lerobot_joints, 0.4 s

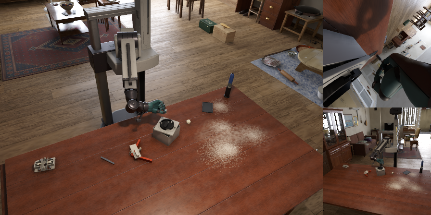R joints 21 67 39 72 -93 141, 572 37 911, 73 68 -6, -65 67 -36, 0, tips 18 41 103, 20 54 103, 6 32 75, -8 29 67, -17 31 60. Torso joints 678. Base. Camera 1515 -552 1919, -65 38 -66, 48 88 3
{"j1.pos": 20.7, "j2.pos": 67.2, "j3.pos": 39.3, "j4.pos": 72.4, "j5.pos": -92.8, "j6.pos": 140.7, "grip.pos": 0, "thumb_x.pos": 17.7, "thumb_y.pos": 41.0, "thumb_z.pos": 103.5, "index_x.pos": 20.0, "index_y.pos": 53.7, "index_z.pos": 102.8, "middle_x.pos": 6.4, "middle_y.pos": 32.5, "middle_z.pos": 75.0, "ring_x.pos": -8.2, "ring_y.pos": 29.0, "ring_z.pos": 67.2, "little_x.pos": -17.2, "little_y.pos": 31.0, "little_z.pos": 59.9, "t1.pos": 677.9, "forward.pos": 0.0, "left.pos": 0.0, "turn_left.pos": 0.0}

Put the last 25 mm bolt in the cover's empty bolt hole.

{"j1.pos": 23.6, "j2.pos": 67.6, "j3.pos": 47.1, "j4.pos": 71.3, "j5.pos": -95.4, "j6.pos": 140.2, "grip.pos": 0, "thumb_x.pos": 18.1, "thumb_y.pos": 43.0, "thumb_z.pos": 102.4, "index_x.pos": 20.3, "index_y.pos": 52.5, "index_z.pos": 101.3, "middle_x.pos": 6.4, "middle_y.pos": 32.5, "middle_z.pos": 75.1, "ring_x.pos": -7.8, "ring_y.pos": 29.2, "ring_z.pos": 65.7, "little_x.pos": -16.0, "little_y.pos": 31.2, "little_z.pos": 60.1, "t1.pos": 677.9, "forward.pos": 0.1, "left.pos": -0.2, "turn_left.pos": 0.0}
